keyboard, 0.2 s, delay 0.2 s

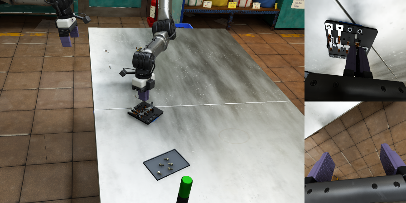R -308 628 1307, 15 99 -2, -12 0 -99, 94. L 32 794 1142, 8 99 -6, 60 0 80, 4. Base. Camera 867, 5 58 81, 100 -9 0

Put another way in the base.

L> x3 B 22 0 0.0
